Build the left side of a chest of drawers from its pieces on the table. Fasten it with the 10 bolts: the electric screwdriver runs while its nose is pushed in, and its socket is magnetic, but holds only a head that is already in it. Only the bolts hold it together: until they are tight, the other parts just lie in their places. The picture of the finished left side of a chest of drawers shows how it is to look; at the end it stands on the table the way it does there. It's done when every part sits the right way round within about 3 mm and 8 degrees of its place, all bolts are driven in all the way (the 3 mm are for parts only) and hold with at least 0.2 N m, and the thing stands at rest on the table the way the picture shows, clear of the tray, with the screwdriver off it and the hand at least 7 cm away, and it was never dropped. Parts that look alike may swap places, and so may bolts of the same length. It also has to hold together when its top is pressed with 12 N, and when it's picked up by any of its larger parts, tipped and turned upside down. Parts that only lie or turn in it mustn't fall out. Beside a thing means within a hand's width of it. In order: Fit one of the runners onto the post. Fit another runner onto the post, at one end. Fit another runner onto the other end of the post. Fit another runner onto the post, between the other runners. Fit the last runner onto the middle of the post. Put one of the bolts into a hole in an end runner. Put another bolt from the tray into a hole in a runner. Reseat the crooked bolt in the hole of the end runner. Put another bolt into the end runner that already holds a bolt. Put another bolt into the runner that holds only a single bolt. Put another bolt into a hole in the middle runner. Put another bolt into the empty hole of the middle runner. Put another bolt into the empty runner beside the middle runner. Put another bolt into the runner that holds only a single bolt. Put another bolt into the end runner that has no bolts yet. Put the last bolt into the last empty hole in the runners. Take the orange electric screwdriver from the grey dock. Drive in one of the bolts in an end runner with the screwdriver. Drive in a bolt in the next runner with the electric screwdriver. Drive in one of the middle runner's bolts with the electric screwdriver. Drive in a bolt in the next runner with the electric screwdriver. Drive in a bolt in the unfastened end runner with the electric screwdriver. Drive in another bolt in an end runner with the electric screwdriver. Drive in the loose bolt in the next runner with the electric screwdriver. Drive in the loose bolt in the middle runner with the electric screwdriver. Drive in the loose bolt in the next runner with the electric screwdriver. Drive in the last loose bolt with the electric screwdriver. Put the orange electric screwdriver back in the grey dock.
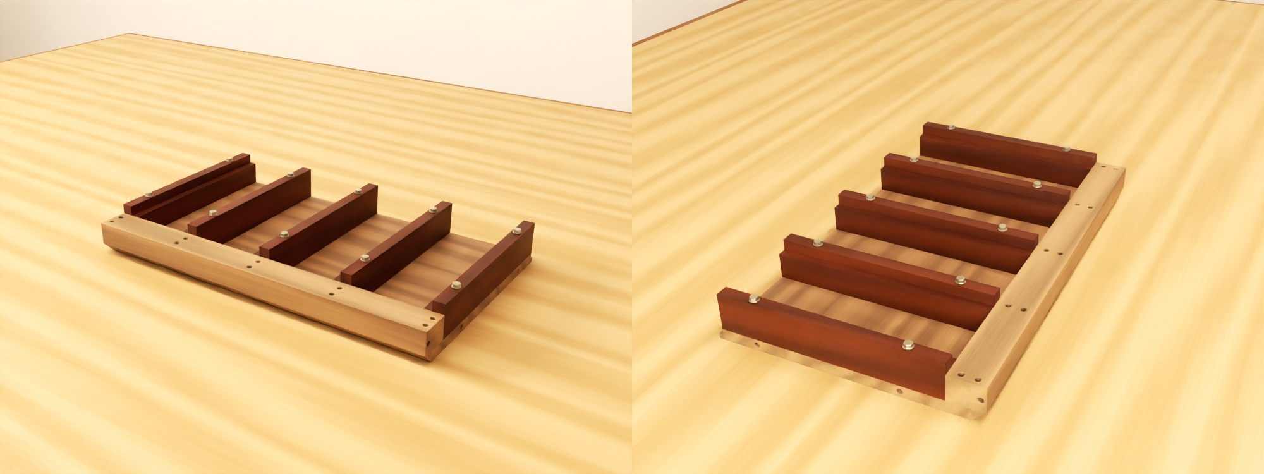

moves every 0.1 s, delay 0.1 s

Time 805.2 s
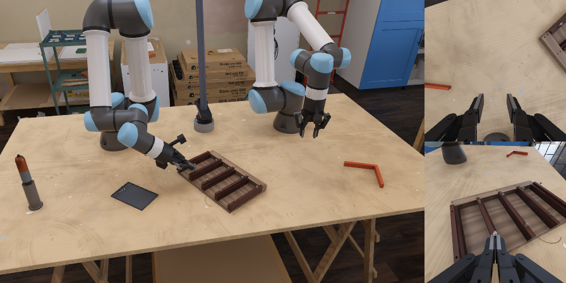C532 R483698519573564524531500405002 L595669535500600500400500505040

R500503500
R500504500
R500503500
hold
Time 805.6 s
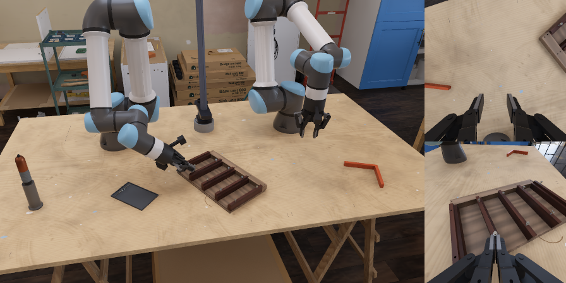C532 R483699519573564524531500405002 L595669535500600500400500505040

hold
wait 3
R500500500500500500514
R500500500500500500505
hold
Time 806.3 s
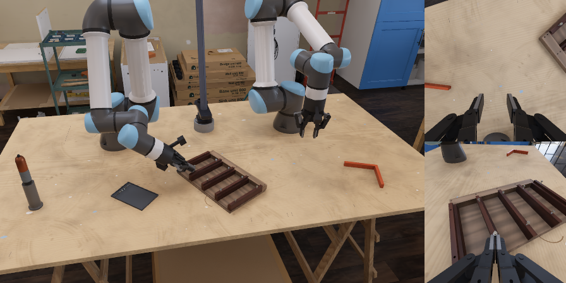C532 R483700519573564524531500405007 L595669535500600500400500505040

hold
hold
hold
hold
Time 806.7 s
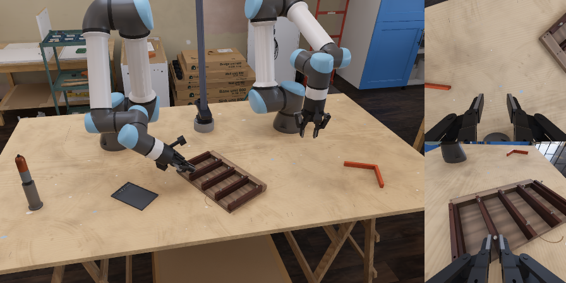C532 R483700519573564524531500405011 L595669535500600500400500505040

hold
hold
hold
hold
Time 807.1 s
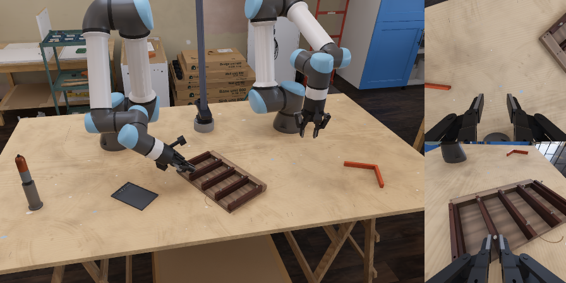C532 R483700519573564524531500405011 L595669535500600500400500505040

hold
hold
hold
hold
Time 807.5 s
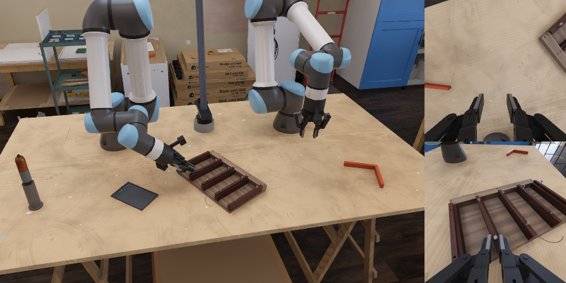C532 R483700519573564524531500405011 L595669535500600500400500505040

hold
hold
hold
hold
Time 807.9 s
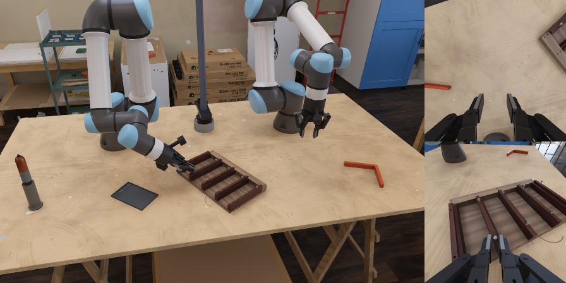C532 R483700519573564524531500405011 L595669535500600500400500505040

hold
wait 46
R498494499
R494485497
R483478494499498505500
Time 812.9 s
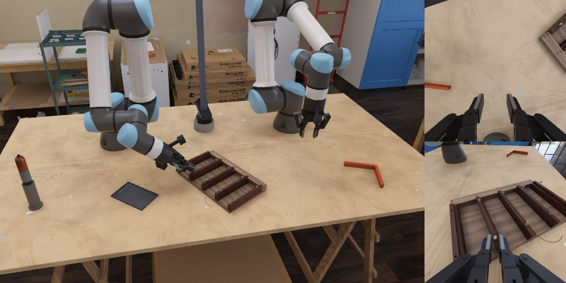C532 R482698519573564524531500405011 L595669535500600500400500505040

R470474492497496511500
R460478489493493519500
R452487486490491527500
R448495484487489532500
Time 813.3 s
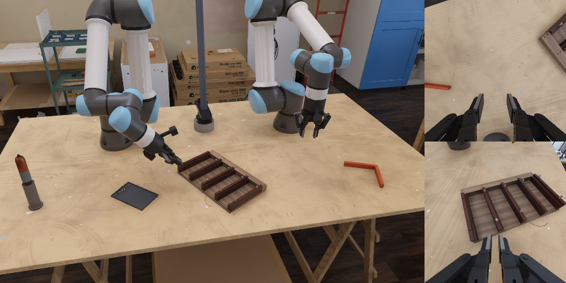C532 R469689514557579522537499407011 L595669535500600500400500505040

R447499482484488535500
R448503482482487537500
R450505482480487536503
R449508482478488535503
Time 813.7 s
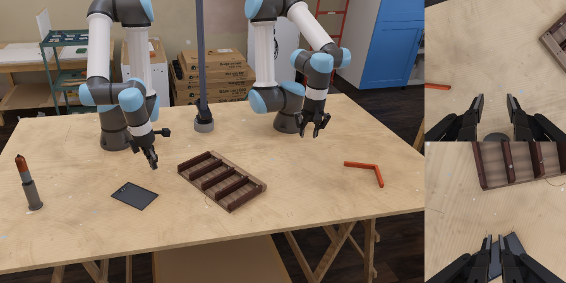C532 R446689507510599506553500415011 L595669535500600500400500505040

R448510481476488534500
R451515483477489530496
R457519485480491524500
R468524489484493518500
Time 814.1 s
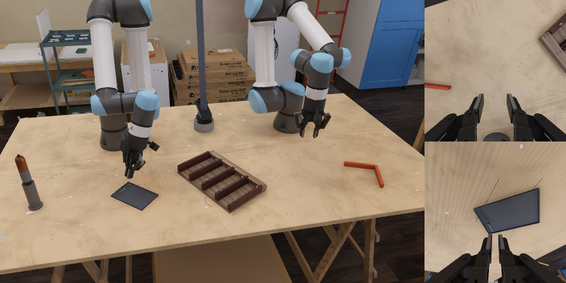C532 R425694499469591473567501425010 L595669535500600499400500505040

R480527495488495513500
R490523499493497508500
R496516500
R499509500
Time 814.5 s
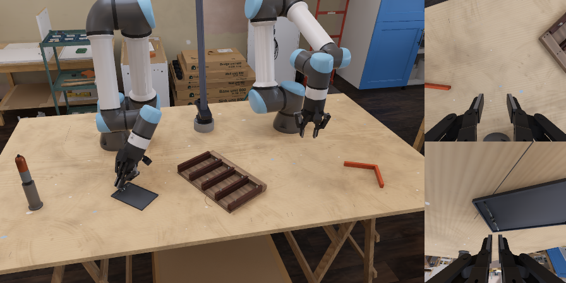C532 R417704497458581459571501430010 L595669535500600499400500505040

R500504501499500501500
hold
hold
hold
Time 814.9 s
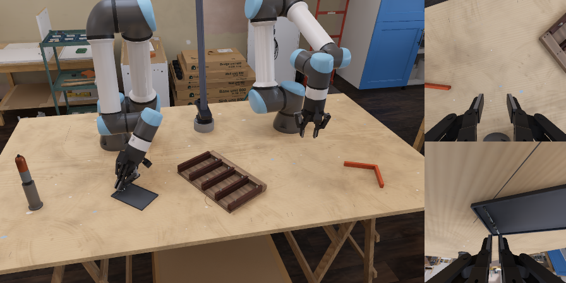C532 R417705497457580458571501430010 L595669535500600500400500505040

R500500500
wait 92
R501503499
R501507498
R501508499
R500506500
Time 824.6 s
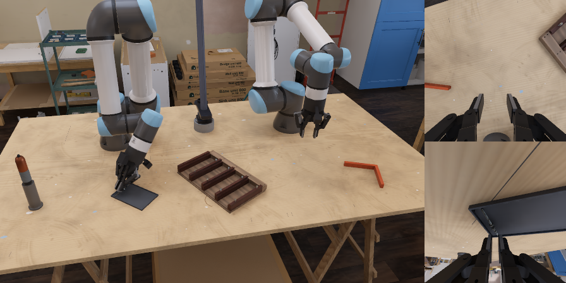C532 R418707497457580458571501430010 L595669535500600500400500505040

R500504500
R500504499
R501503499
hold
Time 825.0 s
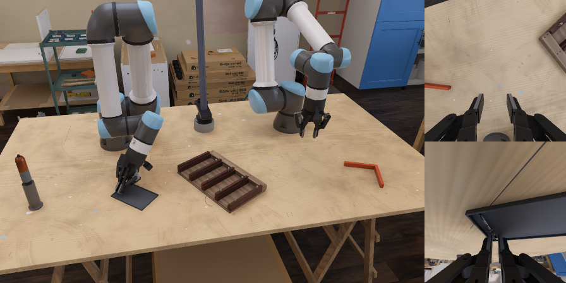C532 R418709496457580458571501430010 L595669535500600500400500505040

R500501499
R500501499500500500490
hold
hold
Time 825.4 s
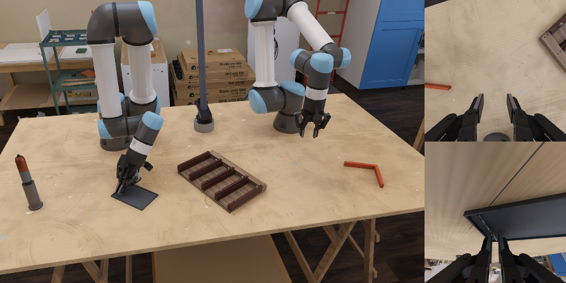C532 R418709496457580458571501430008 L595669535500600500400500505040

hold
hold
hold
hold
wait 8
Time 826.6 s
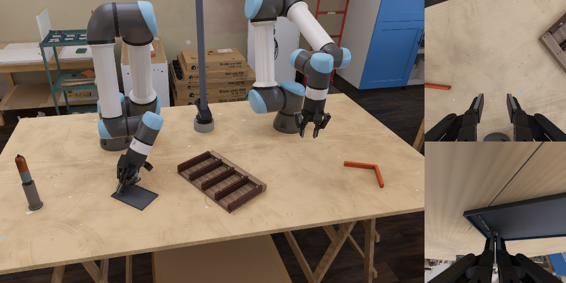C532 R418709496457580458571501430002 L595669535500600500400500505040

hold
hold
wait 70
R501495501
R502486502501501499500
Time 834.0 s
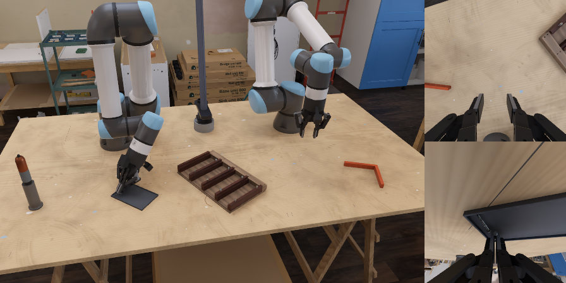C532 R418709496457580458571501430002 L595669535500600500400500505040

R508479505504501496500
R516475510509502491500
R526476517515504484500
R534477523521506477500
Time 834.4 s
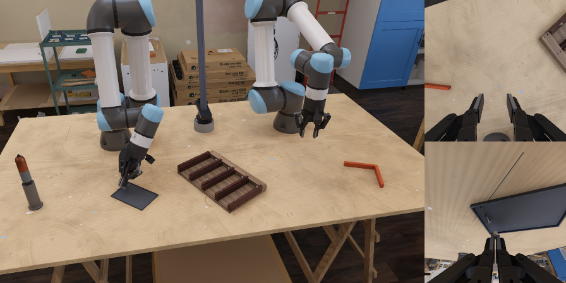C532 R422701498461585463570501429002 L595669535500600500400500505040

R540480528525506472500
R544483532528507468500
R546485533529508465500
R548486531528508463500
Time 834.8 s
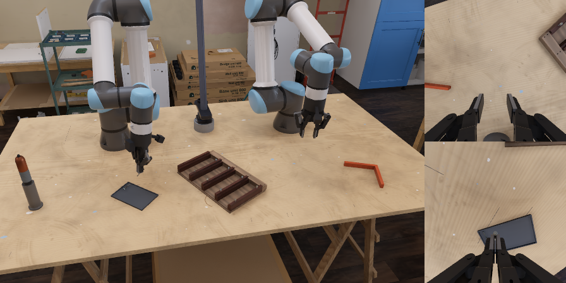C532 R438693510495600496564501423002 L595669535500600500400500505040

R549488530526508463500
R550490530524507464500
R545499528520506468500
R538510525516506474500
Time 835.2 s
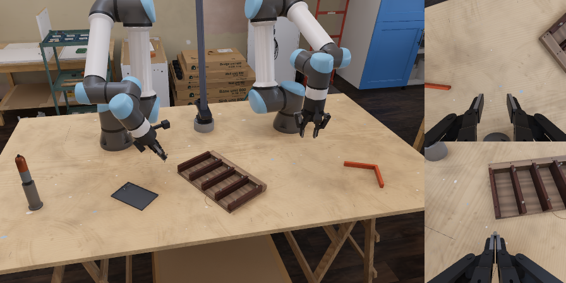C532 R459688524545584530555501416002 L595669535500600500400500505040

R525517517510504483500
R513518508504502491500
R504515503
R501510501
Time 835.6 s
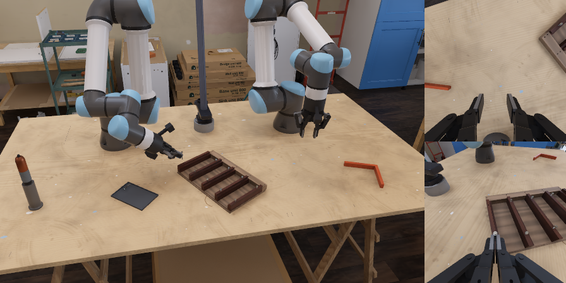C532 R470693532566564539551500414002 L595669535500600499400500505040

R500505500
R500502500
hold
hold
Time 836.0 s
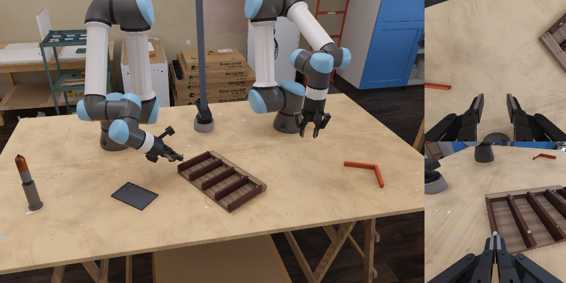C532 R471696532567564538550500413002 L595669535500600500400500505040

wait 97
R500501500
R500503500
R500503500
R500503500
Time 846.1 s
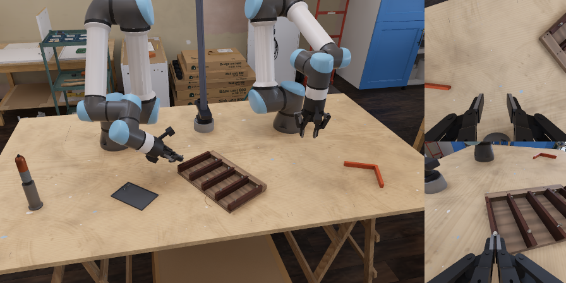C532 R471697532567564539550500414002 L595669535500600500400500505040

hold
R500502501
R500502500
R500502500
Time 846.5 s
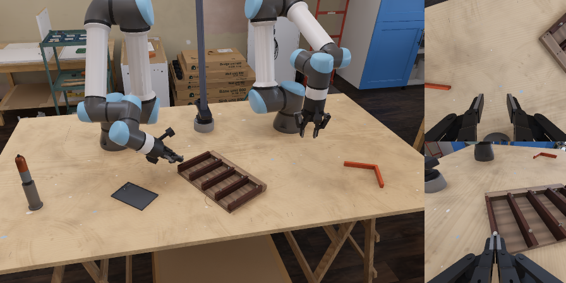C532 R471698532567564538550500413002 L595669535500600500400500505040

R500502500
hold
R500502500
R500503500
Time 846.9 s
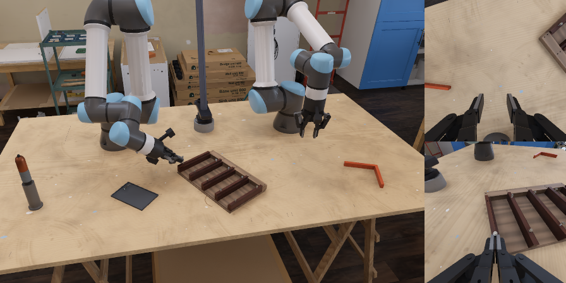C532 R471698532567564538550500414002 L595669535500600500400500505040

R500503500
hold
hold
hold
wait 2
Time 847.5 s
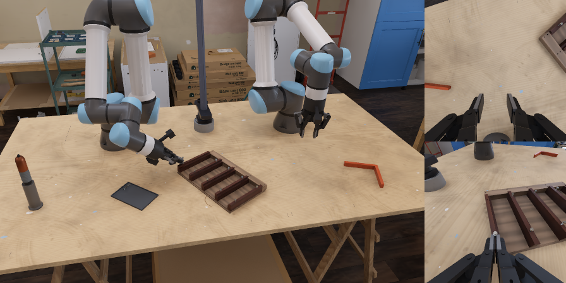C532 R471699532567564538550500413002 L595669535500600500400500505040

R500500500500500500514
R500500500500500500505
hold
hold
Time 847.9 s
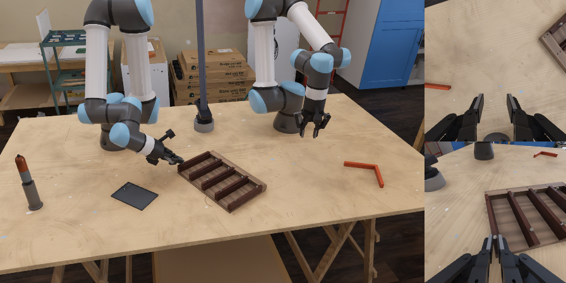C532 R471699532567564538550500413011 L595669535500600500400500505040

hold
hold
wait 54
R498496499
R495488497
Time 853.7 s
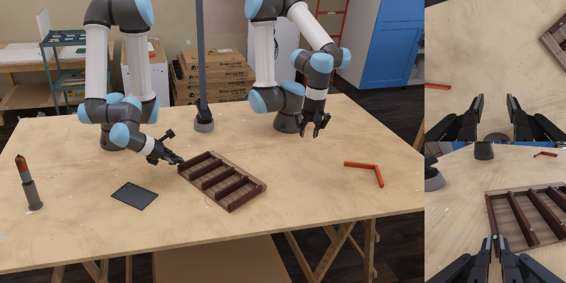C532 R471699532567564539550500413011 L595669535500600500400500505040

R489482494499494502500
R481481490496483506500
R475484488493472509500
R475490488490464511500
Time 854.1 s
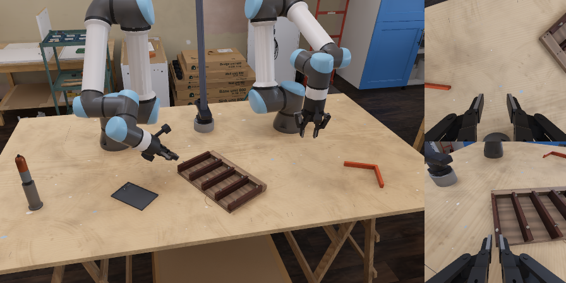C532 R464692529556569545563499423011 L595669535500600500400500505040

R477495489488460510500
R478497489486459509500
R480499489485458507500
R482500489484459505500
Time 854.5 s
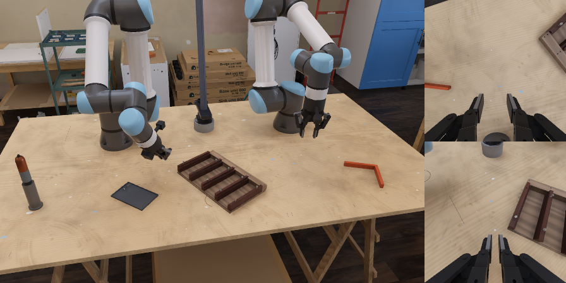C532 R454690524518584551595499469011 L595669535500600500400500505040

R483501489483459502500
R483502490483459499500
R483502490483459497500
R484503490484459495500
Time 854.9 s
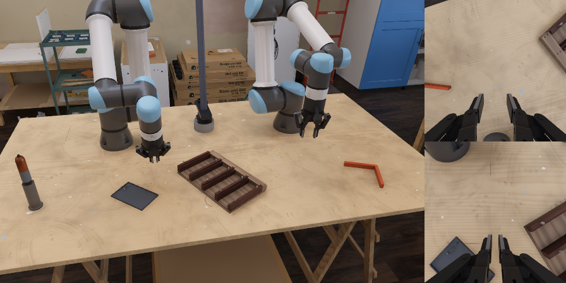C532 R447690519492595532596498529011 L595669535500600500400500505040

R485503489485460493500
R486503489486460490500
R486502490488460488503
R486503491490460487500
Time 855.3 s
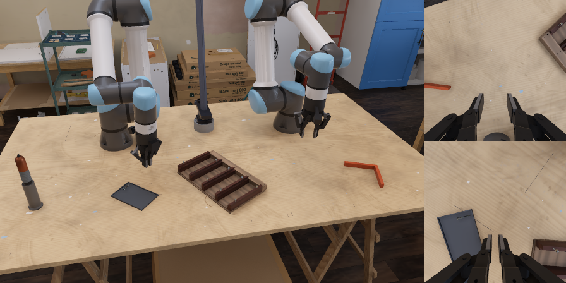C532 R441692515494600507563498578011 L595669535500600500400500505040

R486503491492460486495
R486503491494461485500
R486503491497462484500
R486503492500461484500
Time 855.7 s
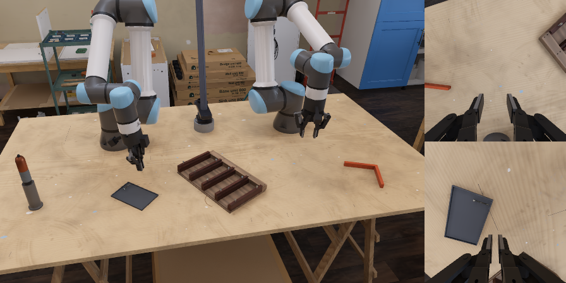C532 R435693511516599500509499600010 L595669535500600499400500505040

R486503491502461485500
R485505491504460485500
R484507492507461485500
R482510492510460486500
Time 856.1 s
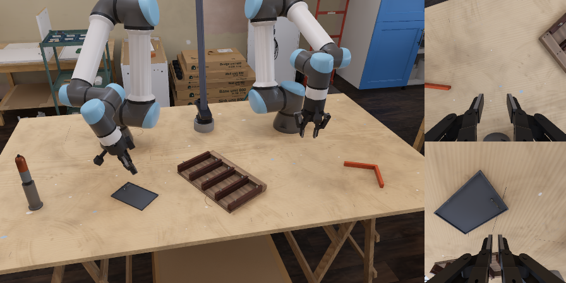C532 R429694507533592519452500588010 L595669535500600499400500505040

R483514492511462488500
R485520493511466491500
R489521495508475495500
R495517498504488498500
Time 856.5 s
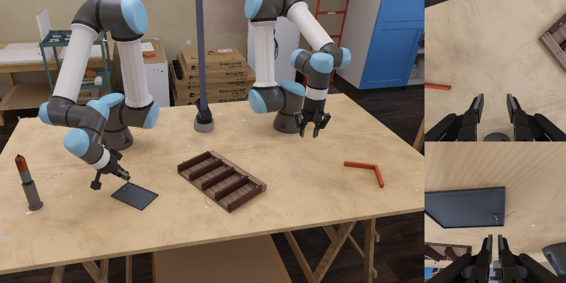C532 R422701504530582549415500552010 L595669535500600500400500505040

R498510500
R500504500
hold
hold
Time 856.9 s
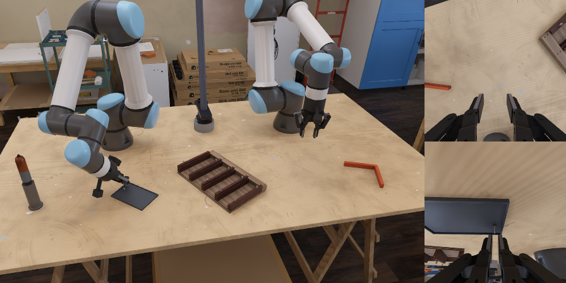C532 R421705504528580553411500546010 L595669535500600500400500505040

hold
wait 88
R500504500
R501508500
R501509500
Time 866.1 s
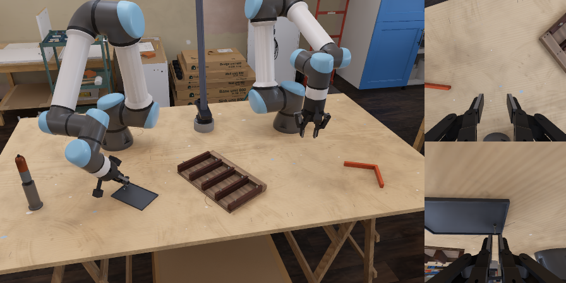C532 R421705504528580553412500547010 L595669535500600500400500505040

R501506500
R501505500
R501503500
hold
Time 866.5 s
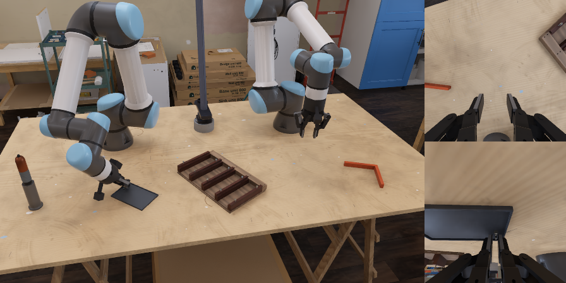C532 R422708503528580553412500547009 L595669535500600500400500505040

R500501500
R501501500
R501502500500500500490
R500501500
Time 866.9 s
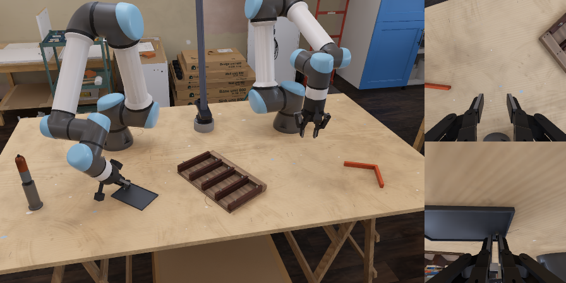C532 R422709503528580553412500547010 L595669535500600500400500505040

hold
hold
hold
hold
hold
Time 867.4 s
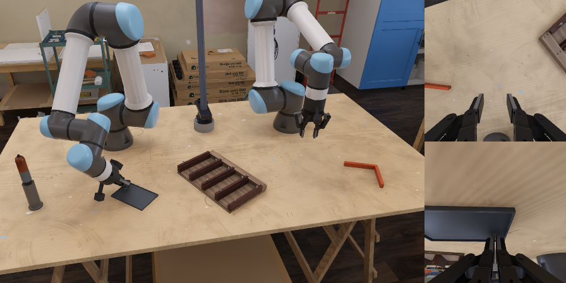C532 R422709503528580553412500547002 L595669535500600500400500505040

hold
hold
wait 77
R501498500
R502489500
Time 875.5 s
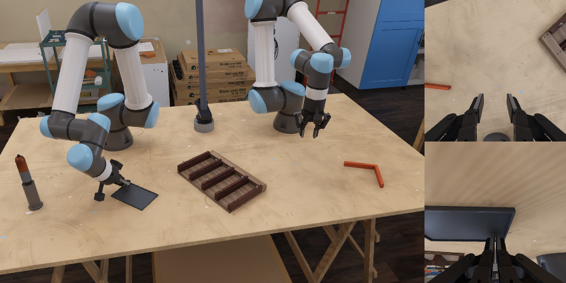C532 R422709503528580553412500547002 L595669535500600500400500505040

R506479503497501501500
R516470509493503504500
R527468516489505507500
R536472521484506509500
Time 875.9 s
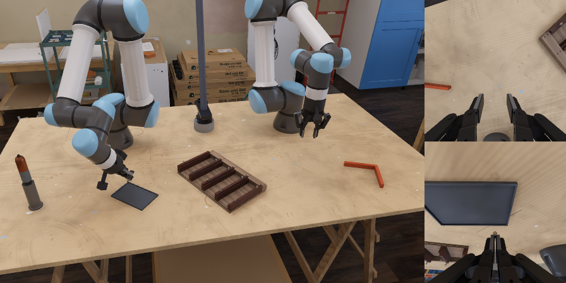C532 R427699506526585546413500549002 L595669535500600500400500505040

R541479525481508511500
R543484527480509513500
R543486528480510514500
R541488528479510515500
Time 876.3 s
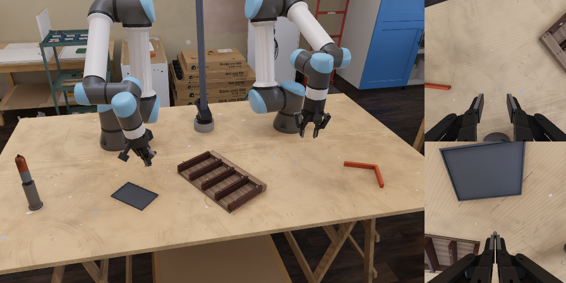C532 R445690517512598518420499559002 L595669535500600500400500505040

R537490526481509516500
R535492525482509516500
R534494524483509516500
R536495525484509517500
